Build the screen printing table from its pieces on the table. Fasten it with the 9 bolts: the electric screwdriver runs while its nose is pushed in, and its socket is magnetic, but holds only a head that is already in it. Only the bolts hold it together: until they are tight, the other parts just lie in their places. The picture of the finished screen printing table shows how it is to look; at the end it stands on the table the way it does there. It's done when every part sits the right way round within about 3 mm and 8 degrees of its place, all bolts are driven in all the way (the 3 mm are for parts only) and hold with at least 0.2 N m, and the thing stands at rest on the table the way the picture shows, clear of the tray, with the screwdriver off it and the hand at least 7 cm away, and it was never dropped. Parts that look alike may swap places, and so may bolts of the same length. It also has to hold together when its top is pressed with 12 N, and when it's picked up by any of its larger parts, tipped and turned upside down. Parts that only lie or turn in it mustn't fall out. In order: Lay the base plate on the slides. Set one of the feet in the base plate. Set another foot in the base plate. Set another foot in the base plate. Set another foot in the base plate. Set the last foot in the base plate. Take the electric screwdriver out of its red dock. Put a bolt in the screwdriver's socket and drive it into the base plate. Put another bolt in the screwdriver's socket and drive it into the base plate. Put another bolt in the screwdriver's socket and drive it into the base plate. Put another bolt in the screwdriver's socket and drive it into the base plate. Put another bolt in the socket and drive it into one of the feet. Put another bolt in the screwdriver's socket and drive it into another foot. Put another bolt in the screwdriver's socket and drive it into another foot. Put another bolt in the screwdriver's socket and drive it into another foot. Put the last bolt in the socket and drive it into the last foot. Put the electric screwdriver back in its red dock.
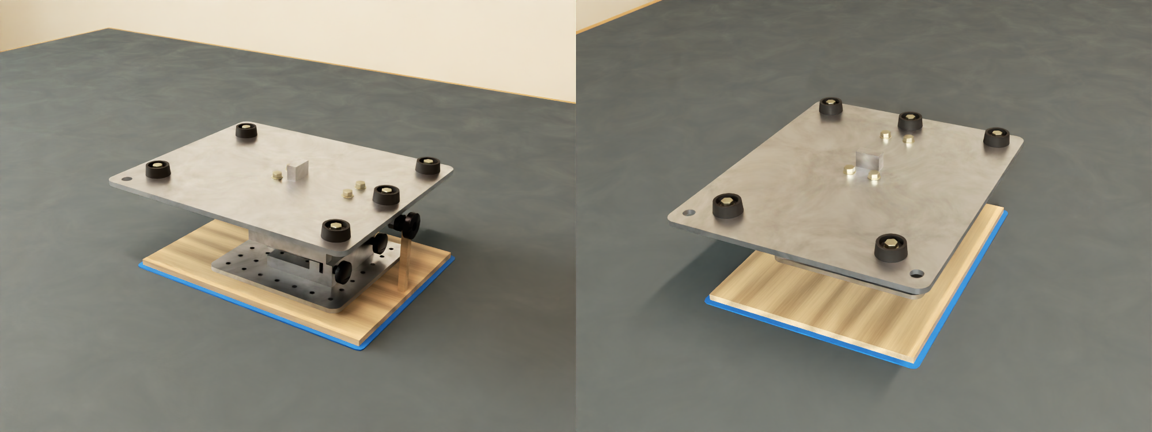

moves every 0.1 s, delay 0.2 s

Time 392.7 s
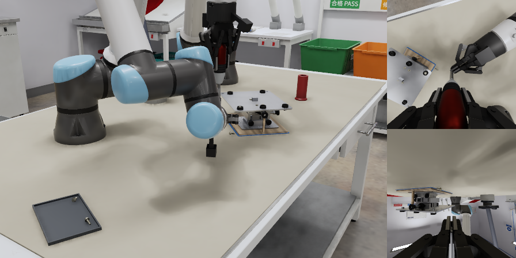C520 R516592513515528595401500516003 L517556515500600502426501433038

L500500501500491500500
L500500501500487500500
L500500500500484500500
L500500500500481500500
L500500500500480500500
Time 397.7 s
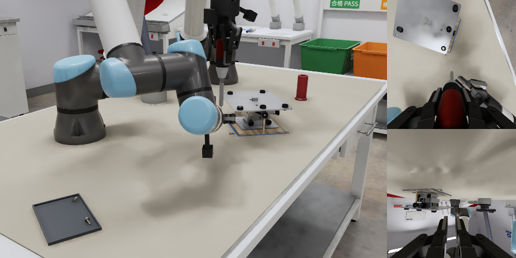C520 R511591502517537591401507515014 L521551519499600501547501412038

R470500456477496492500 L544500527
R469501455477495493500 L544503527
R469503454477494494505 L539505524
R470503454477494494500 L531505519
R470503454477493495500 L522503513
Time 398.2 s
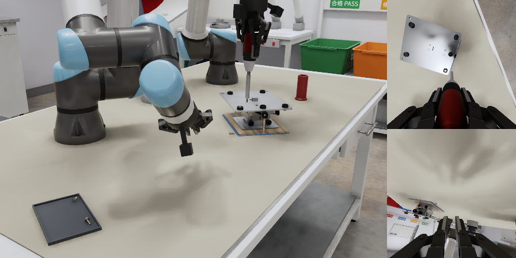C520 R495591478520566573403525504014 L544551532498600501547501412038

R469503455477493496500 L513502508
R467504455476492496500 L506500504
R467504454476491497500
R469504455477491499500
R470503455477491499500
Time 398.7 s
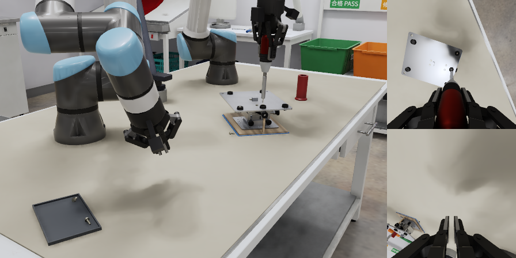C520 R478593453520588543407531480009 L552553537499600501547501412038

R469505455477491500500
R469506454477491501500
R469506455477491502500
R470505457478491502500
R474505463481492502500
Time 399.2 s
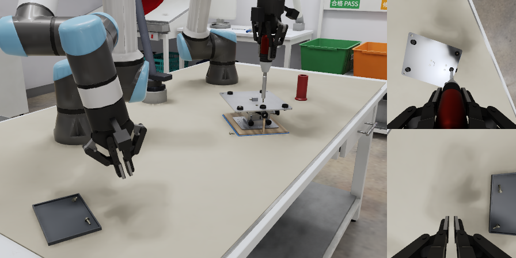C520 R461595429517598508413518454009 L552553537499600501547502412038

R479504470484494503500
R486503479488496503500
R492502486492497502500
R497501493
hold
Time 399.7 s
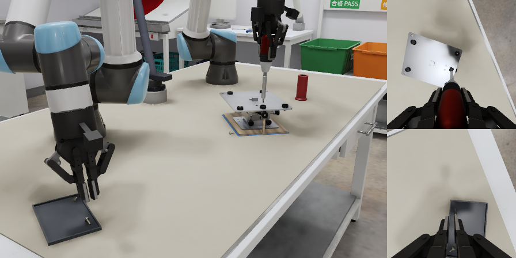C520 R450597413514598483419501442009 L552553537499600501547501412038

hold
hold
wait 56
R500501500
R501504499 L501500501
R501508499 L501502501
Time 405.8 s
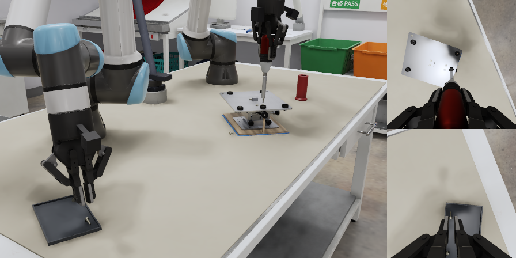C520 R449597412513597481419499441009 L552553537499600501547502412038

R502512499 L501503501
R503514498 L500504501
R503516497 L500505501
R502514497 L500505500
R502511498 L500505500
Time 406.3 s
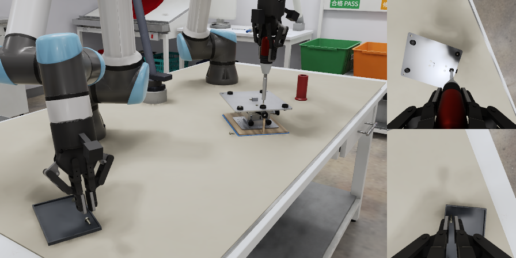C520 R450603411513597481419499441009 L552555538499600501547502412038

R501506498 L500503500
R500504499 L500502500
hold
hold
hold
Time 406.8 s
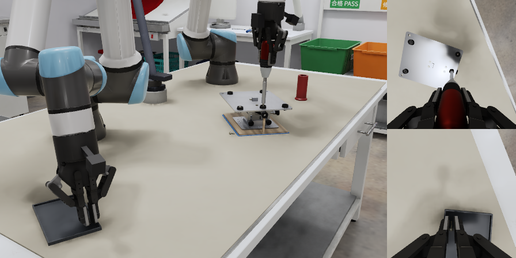C520 R451607410513597481419499441009 L552557538499600501547502412038

hold
R500502499500500500491
hold
hold
hold
hold
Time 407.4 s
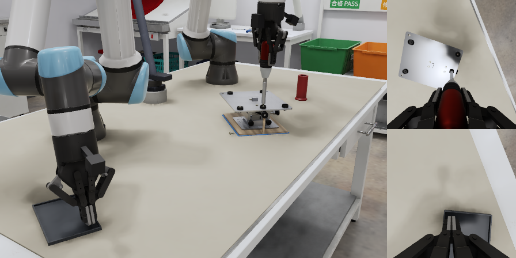C520 R451607409513597481419499441000 L552557538499600501547501412038

hold
hold
hold
hold
hold
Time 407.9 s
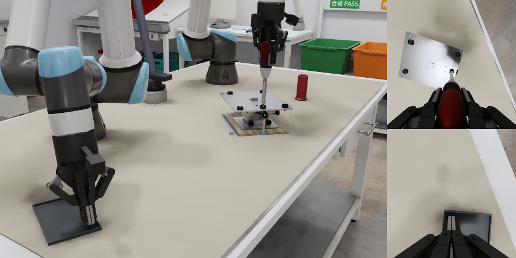C520 R451607410513597481419499441000 L552557538499600501547502412038

hold
hold
hold
hold
hold
hold
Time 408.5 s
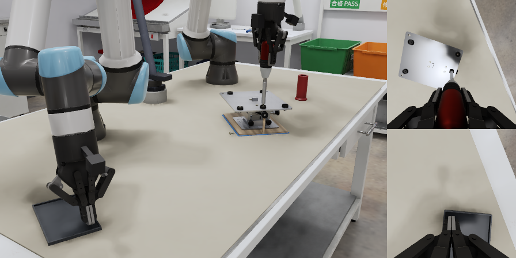C520 R451607410513597481419499441000 L552557538499600501547502412038

hold
L500500500
L500501500
L500501499
L500501499
hold
L500500500
hold
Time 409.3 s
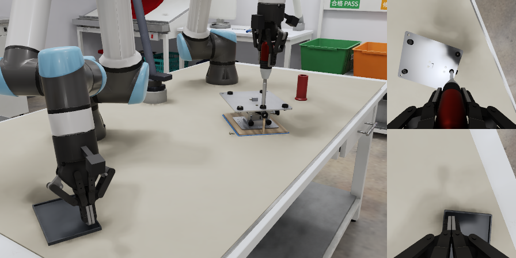C520 R451607410513597481419499441000 L552558538499600501547502412038

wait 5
R499503501500500500514
R499503501500500500504 L500500500
L500501500
R500499502 L500503500
R498495502 L500504500
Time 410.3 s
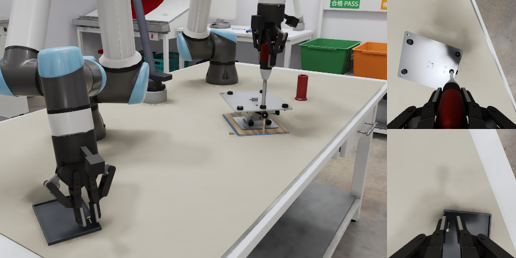C520 R451607410514597481419500441012 L552558538499600501547502412038

R498488503 L500505500
R498484503 L500505500
R498483503 L500505500
R498485503 L500505500
R498488502 L500505500
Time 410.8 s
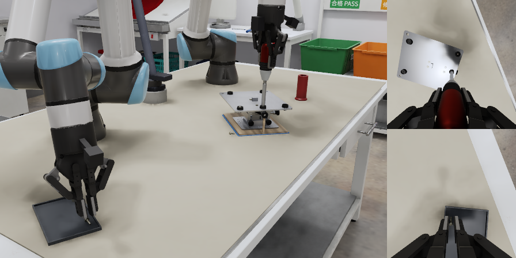C520 R450602411513597481419499441010 L552559538498600501547502412038

R499493502
hold
R500499500
hold
R500500500
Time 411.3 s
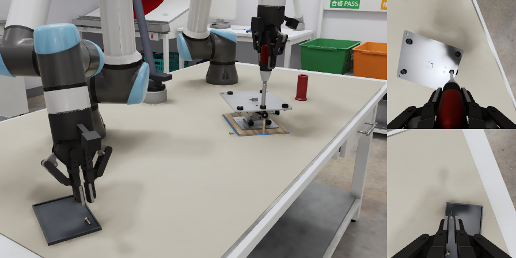C520 R449597412513597481419499441010 L552560537498600501547502412038

L500505500
hold
hold
hold
hold
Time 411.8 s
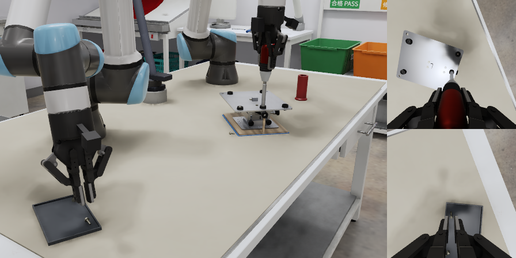C520 R449597412513597481419499441010 L552560537498600501547502412038

hold
hold
hold
hold
L500504500
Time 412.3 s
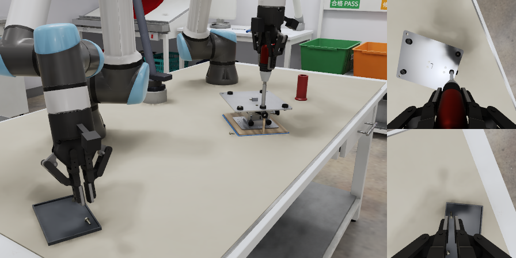C520 R449597412513597481419499441010 L552560537498600501547502412038

L500505500
hold
hold
hold
L500505500
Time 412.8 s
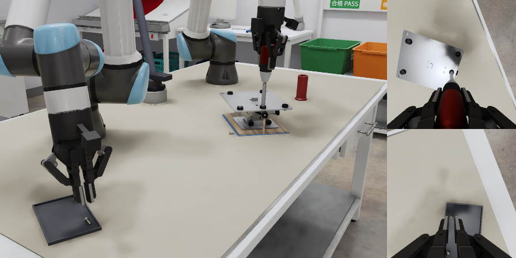C520 R449597412513597481419499441010 L552560537498600501547502412038

hold
L500504501
hold
hold
L501505500
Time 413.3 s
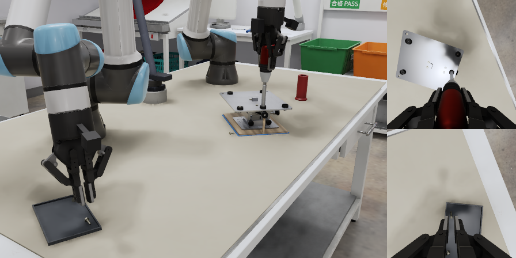C520 R449597412513597481419499441010 L552560538498600501547502412038

hold
L500504500
L500504500
hold
hold
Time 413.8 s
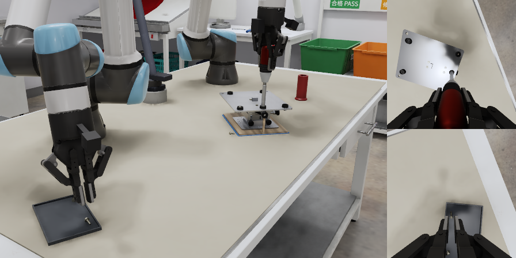C520 R449597412513597481419499441010 L552560538498600501547502412038

hold
hold
hold
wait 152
R500503499500502500500
R501507498500504500500
